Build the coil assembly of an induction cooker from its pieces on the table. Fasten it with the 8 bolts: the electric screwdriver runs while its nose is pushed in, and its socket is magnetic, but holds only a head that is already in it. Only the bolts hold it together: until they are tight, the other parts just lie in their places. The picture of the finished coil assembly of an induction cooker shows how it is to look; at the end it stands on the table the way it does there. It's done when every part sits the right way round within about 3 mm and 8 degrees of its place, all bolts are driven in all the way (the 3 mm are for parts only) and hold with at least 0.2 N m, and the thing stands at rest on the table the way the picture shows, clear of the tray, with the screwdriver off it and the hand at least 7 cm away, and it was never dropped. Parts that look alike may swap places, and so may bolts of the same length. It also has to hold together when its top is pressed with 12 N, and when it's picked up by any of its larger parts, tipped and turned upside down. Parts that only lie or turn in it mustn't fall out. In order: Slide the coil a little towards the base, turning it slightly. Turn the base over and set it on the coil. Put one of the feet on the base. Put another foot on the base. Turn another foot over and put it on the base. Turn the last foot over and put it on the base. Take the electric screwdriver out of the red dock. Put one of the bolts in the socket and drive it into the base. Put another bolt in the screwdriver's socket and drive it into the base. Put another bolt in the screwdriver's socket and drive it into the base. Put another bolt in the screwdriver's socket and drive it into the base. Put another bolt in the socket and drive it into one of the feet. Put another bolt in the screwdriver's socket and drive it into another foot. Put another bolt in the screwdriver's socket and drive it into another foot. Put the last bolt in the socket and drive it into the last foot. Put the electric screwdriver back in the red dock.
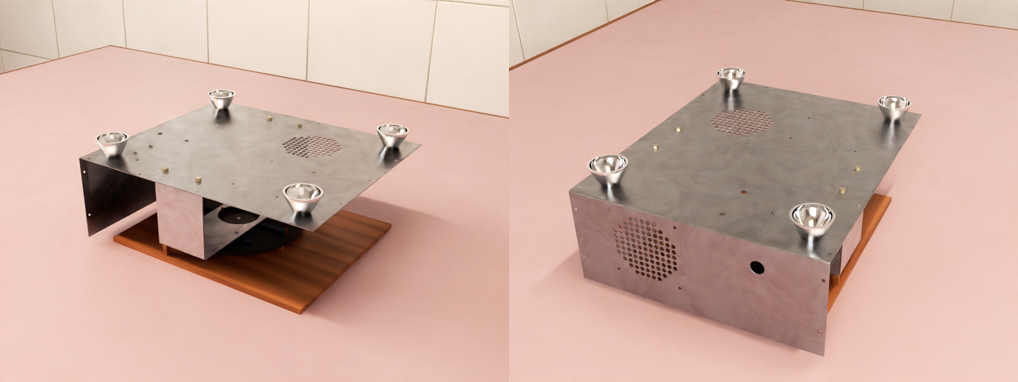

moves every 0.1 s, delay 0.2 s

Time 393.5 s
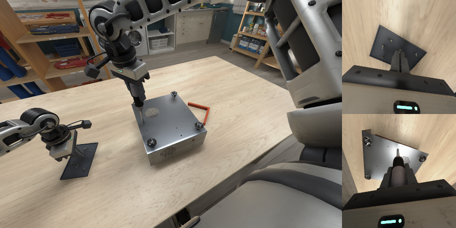C545 R470563339507599511418500557031e534488323 L406617311500600500540500409002e384547244 E473545

R500484499 L501494499501500499500
R499471496500499500500 L503488498502500497500
R497461491500498500500 L505481496503500493500
R496457486500497500500 L508474493504500490500
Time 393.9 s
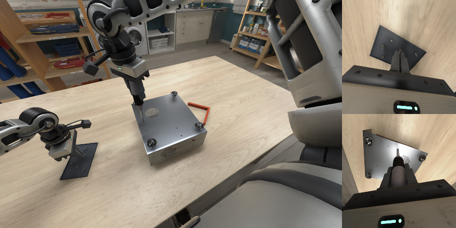C545 R470560339508599511418500557031e534486322 L407616311501600501540500408002e384547243 E473545

R495455479500495500500e501481484 L512467489506500486500
R494455474500493500500 L516463486508500482500
R493456470500493500500 L518462483509500479500
R492459467500492500500 L520463481510500477500
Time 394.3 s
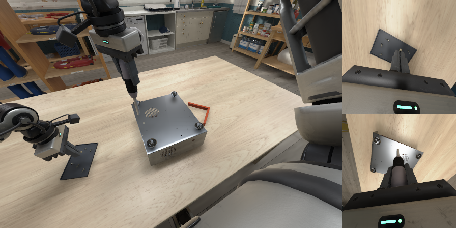C545 R468542333507599511415500553031e535480317 L410605308515599507541501409002e379544235 E473545

R489462464500491500500 L524465480511500474500
R487467462500490500500e490485480 L527465478512500472500
R487472460500489500500 L531466476513500470500
R487479458500489500500 L535467476514500468500
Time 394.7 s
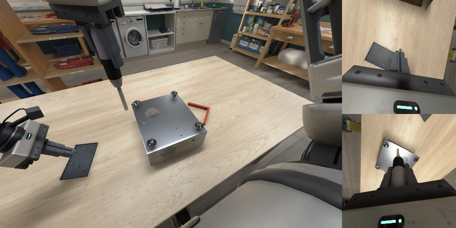C545 R465524319505599512409500542031e534473310 L419588300546586522541501409002e375542218 E473545

R486489458500489500500 L539468479515500467500
R486501462500490500500 L541471484514500469500
R487514469500491500500 L542478491512500473500
R490522477500493500500e490500496 L539486496509500479500e503513499
